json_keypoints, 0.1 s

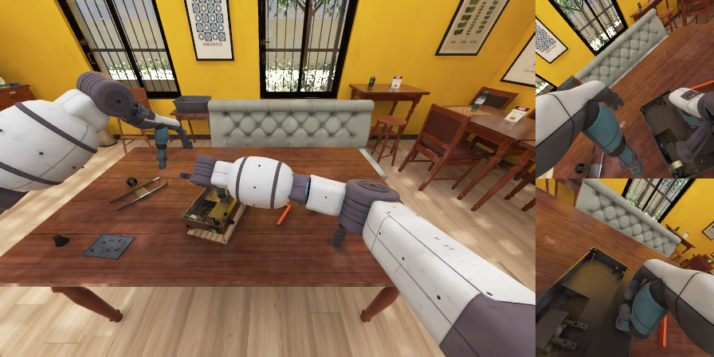R 773 163 126, 3 -1 -100, 95 -32 3, 3, tips 26 41 134, 27 72 135, 9 56 79. L 779 330 334, 0 0 -100, -97 26 0, 119, tips 21 14 152, 30 -130 154, 6 -130 154. Base. Head 0 38. Camera 217 0 659, 79 0 -62, 0 -100 0
{"right": {"points": [769.8, 164.4, 245.7, 762.8, 166.8, 125.4, 784.1, 159.6, 126.1], "thumb": [25.8, 40.7, 133.9], "index": [27.1, 71.6, 135.5], "middle": [8.7, 55.6, 78.9]}, "left": {"points": [778.5, 329.9, 453.7, 711.8, 348.0, 333.5, 846.2, 312.5, 333.9], "thumb": [21.4, 13.5, 151.9], "index": [29.9, -129.6, 153.6], "middle": [5.8, -130.1, 154.5]}, "base": [0.0, 0.0, 0.000], "head": [0.000, 0.664]}

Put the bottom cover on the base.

{"right": {"points": [769.7, 164.3, 246.3, 763.9, 166.4, 126.1, 782.8, 160.0, 126.7], "thumb": [27.0, 49.7, 130.1], "index": [28.7, 62.7, 130.5], "middle": [8.8, 55.7, 78.8]}, "left": {"points": [778.4, 330.0, 454.0, 711.7, 348.2, 333.8, 846.1, 312.7, 334.2]}, "base": [0.1, 0.2, 0.000], "head": [-0.002, 0.666]}
